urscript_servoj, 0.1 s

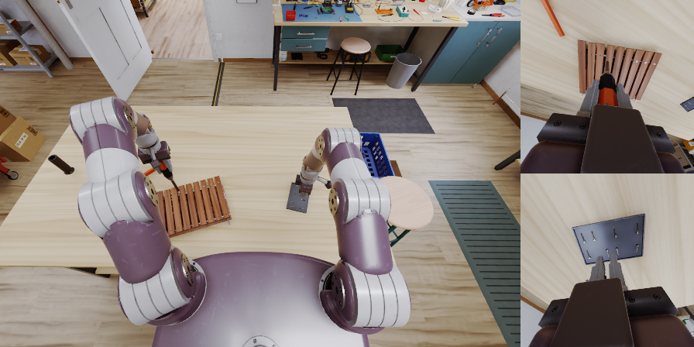R joints -1 72 14 75 0 19 -76, 498 -180 832, 0 0 -100, 98 -22 0, 12. L joints 25 47 19 73 0 41 -8, 497 387 1007, -2 -1 -100, 29 -96 0, 31. Torso joints 850. Base. Camera 16 3 1713, 55 1 -83, 2 -100 0
servoj([-0.0189, 1.2533, 0.2403, 1.3059, -0.0050, 0.3393, -1.3307]) # right
rq_move(223) # right
servoj([0.4332, 0.8196, 0.3289, 1.2792, 0.0059, 0.7160, -0.1379]) # left
rq_move(172) # left
set_torso([0.850])
set_base([0.000, 0.000, 0.0000])

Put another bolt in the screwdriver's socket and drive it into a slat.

servoj([-0.0180, 1.2773, 0.2381, 1.2848, -0.0066, 0.3399, -1.3300]) # right
servoj([0.4710, 0.8822, 0.3065, 1.2126, -0.0057, 0.7403, -0.1321]) # left
rq_move(255) # left
